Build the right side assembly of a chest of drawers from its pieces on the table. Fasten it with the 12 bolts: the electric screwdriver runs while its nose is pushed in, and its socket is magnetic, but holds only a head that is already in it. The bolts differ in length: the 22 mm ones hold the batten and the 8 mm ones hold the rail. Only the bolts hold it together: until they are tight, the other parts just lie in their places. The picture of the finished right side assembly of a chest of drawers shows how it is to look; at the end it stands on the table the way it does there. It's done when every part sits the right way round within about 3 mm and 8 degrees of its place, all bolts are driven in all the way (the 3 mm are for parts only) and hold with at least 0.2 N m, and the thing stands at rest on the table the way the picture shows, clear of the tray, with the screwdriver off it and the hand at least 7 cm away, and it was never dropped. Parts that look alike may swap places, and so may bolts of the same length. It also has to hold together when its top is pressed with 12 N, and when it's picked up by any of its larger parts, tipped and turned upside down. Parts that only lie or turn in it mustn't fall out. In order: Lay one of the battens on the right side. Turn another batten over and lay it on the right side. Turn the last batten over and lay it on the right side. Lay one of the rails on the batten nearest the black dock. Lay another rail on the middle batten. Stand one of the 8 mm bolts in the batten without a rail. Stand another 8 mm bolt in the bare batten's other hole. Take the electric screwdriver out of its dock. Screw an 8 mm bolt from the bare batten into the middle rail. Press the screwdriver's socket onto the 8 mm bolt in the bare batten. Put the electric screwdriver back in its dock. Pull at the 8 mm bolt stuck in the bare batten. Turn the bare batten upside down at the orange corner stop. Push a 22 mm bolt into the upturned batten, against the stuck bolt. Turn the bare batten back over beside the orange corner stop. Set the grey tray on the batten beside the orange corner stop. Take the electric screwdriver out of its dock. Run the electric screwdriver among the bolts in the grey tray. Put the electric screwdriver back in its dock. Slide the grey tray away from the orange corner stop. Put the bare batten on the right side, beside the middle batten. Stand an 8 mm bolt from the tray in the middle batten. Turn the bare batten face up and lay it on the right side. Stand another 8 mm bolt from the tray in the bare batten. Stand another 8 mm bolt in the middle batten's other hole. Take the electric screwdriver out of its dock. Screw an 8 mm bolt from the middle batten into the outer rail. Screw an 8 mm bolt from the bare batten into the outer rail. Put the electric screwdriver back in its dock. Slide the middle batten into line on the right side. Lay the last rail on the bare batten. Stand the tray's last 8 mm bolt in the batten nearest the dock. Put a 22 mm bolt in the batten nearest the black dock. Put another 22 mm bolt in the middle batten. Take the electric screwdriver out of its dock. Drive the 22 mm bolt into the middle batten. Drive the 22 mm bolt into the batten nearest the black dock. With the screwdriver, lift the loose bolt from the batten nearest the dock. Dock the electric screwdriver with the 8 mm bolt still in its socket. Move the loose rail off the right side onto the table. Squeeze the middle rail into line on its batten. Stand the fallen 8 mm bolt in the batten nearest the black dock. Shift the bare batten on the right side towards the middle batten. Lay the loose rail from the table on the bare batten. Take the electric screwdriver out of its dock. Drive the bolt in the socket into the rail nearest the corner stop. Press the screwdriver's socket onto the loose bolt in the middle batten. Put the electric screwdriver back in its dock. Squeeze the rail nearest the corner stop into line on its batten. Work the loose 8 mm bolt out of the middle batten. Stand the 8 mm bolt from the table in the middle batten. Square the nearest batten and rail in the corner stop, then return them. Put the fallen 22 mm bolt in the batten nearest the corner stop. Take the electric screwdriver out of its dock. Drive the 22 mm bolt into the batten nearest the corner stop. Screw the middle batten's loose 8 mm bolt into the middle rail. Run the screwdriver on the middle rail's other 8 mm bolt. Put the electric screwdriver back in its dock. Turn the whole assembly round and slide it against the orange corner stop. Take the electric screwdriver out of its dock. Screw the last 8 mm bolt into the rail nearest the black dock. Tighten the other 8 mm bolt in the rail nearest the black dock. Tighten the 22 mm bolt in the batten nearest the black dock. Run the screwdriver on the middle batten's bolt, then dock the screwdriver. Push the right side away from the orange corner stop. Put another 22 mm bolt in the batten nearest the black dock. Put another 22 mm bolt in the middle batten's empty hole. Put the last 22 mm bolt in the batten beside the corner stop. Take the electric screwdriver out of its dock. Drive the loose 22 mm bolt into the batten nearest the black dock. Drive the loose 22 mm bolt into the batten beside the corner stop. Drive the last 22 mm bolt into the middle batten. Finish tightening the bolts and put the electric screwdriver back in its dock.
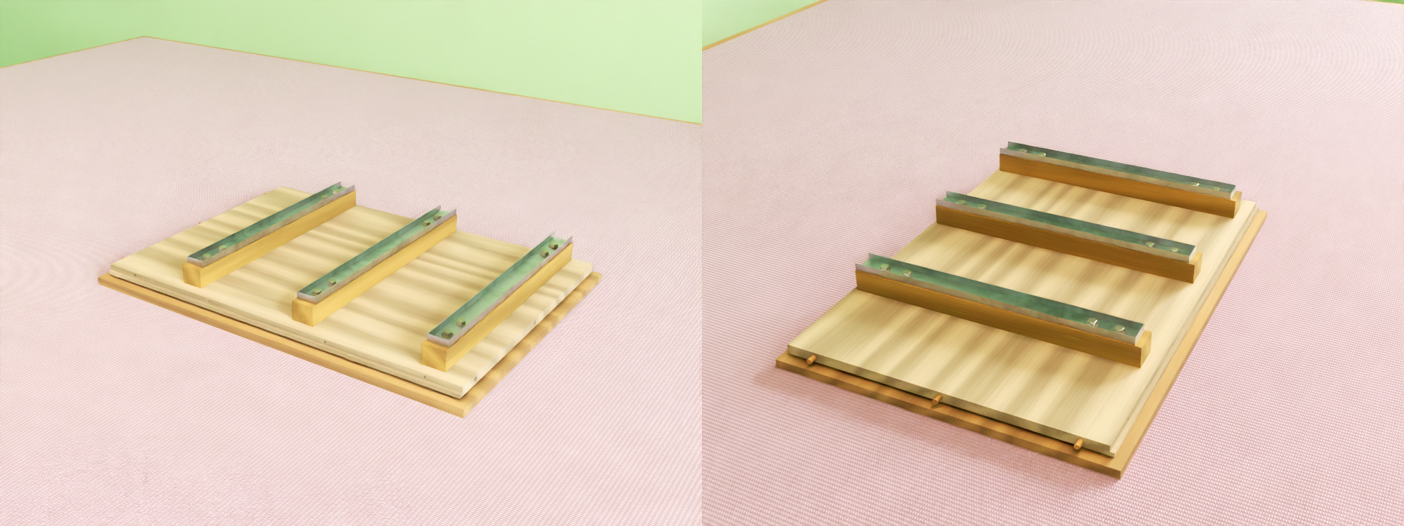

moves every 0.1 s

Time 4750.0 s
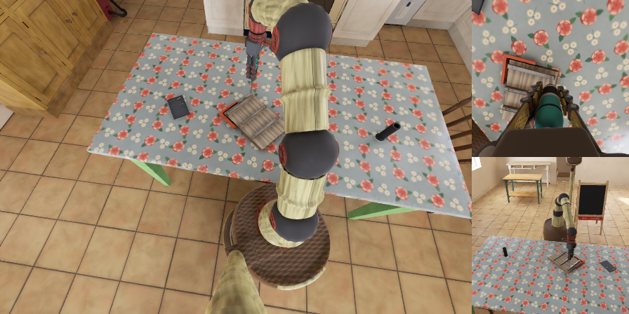C567 R521666437500600500551500586033e533559339

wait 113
R499497498
R496498496
R491498491
R484499485
